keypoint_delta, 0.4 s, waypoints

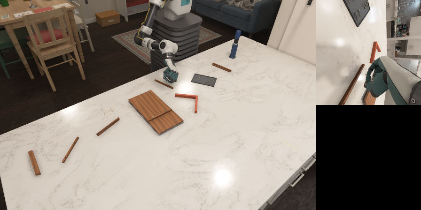R 49 796 1087, -44 77 -46, 78 7 -62, 0, tips 18 40 106, 20 53 108, 7 43 72, -10 41 64, -22 40 58. Base. Camera 832, -1 67 74, 100 1 0

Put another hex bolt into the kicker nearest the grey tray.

R515536519473449462473449461t500501499i500499499m500500500r500500499l500500500 B500500500
